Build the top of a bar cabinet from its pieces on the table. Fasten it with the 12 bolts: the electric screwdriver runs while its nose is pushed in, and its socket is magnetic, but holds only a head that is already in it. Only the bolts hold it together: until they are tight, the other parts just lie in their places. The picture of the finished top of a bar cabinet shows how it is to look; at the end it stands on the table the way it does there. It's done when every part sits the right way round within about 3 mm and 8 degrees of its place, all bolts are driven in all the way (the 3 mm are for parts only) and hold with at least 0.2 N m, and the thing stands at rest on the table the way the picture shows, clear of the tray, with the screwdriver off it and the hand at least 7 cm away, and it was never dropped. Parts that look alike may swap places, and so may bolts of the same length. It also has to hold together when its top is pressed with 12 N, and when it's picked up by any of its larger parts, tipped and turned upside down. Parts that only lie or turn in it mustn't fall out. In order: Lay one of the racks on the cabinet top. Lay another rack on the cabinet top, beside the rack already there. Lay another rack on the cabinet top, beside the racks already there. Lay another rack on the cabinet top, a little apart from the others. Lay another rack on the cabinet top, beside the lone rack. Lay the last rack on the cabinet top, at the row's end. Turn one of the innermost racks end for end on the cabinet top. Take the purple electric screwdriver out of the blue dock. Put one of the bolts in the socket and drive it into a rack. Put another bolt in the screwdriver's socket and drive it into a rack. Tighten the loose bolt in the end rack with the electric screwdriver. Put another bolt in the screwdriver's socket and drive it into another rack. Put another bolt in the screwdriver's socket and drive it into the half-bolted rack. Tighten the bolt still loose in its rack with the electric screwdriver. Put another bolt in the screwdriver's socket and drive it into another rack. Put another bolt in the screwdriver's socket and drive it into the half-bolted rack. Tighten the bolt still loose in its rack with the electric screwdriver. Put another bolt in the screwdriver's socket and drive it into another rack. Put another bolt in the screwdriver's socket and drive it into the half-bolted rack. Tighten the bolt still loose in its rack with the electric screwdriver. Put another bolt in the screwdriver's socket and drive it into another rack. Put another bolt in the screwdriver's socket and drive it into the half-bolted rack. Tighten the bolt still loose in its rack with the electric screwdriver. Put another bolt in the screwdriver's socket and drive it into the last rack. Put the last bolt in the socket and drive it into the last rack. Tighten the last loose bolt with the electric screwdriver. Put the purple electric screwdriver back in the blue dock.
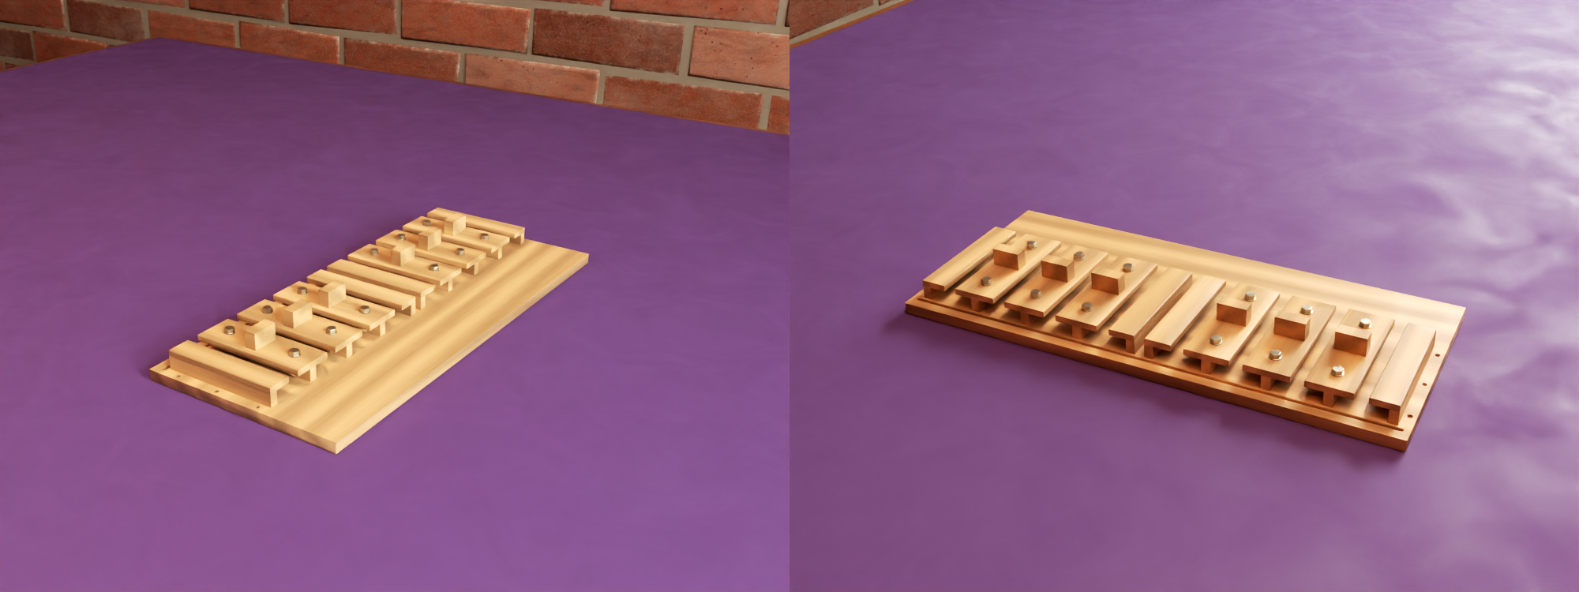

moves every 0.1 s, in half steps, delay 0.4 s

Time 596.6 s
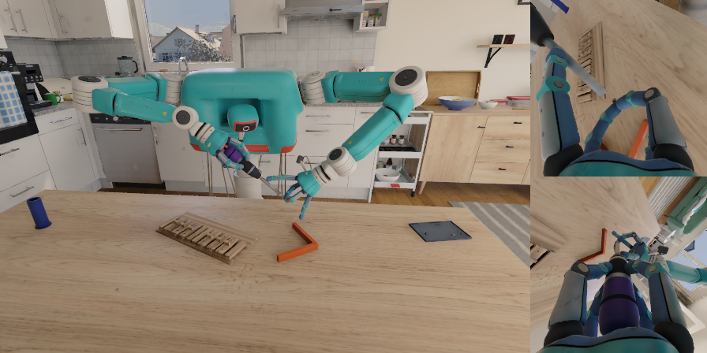C524 R480579459576564490560424474029t500479623i520500622m500521622r479500622e370527471 L513610455422562510513501599000t500506610i584500617m500496610r414500617e604527469

R505500504t499523487i473497484m495470481r532497479
R505498504t499523487i473497484m495470481r532497479
R504498501t499523487i473497484m495470481r532497479
R501498502494494500500t499523487i473497484m495470481r532497479
R501496502487490502500t499523487i474497484m495470481r532497479
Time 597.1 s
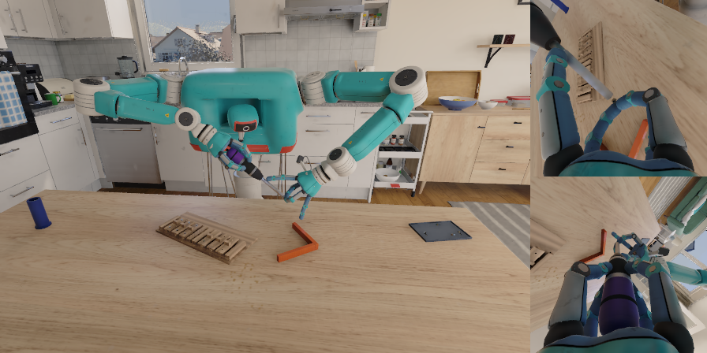C524 R482581459576564490560425474029t500479623i520500622m500521622r479500622e371529470 L513610455422562510513501599000t500506610i584500617m500496610r414500617e604527469

R501494502485488502500t499523487i474497484m495470481r532497479 L499494502
R503496503485488502500t499523487i474497484m495470481r532497479
R502496501485488502500t499523487i474496484m495470481r532497479
R502496501485486502500t499523487i474496484m495470481r532497479
R500496500485486502500t499523487i474496484m495470481r532497479
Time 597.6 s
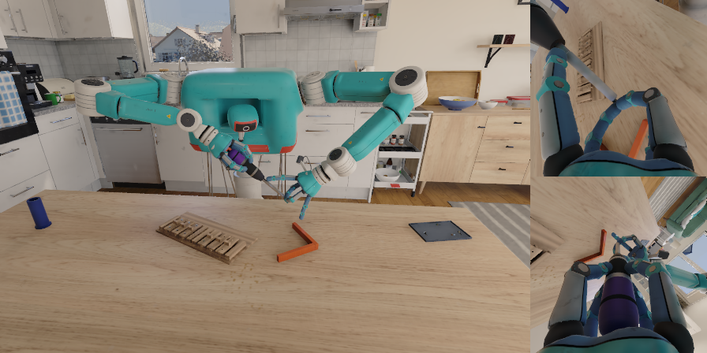C524 R483581459576564490562424480029t500479623i520500622m500521622r479500622e372529469 L513610455422562510513500599000t500506610i584500617m500496610r414500617e604527469

R498498499485488502500t499523487i474496484m495470481r532497479
R498498501485488500500t499523487i474496484m495470481r532497479
R499498502490492499500t499523487i474496484m495470481r532497479
R501498502507506498500t499523487i474496484m495470481r532497479
R501496502526522497500t499523487i474496484m495470481r532497479
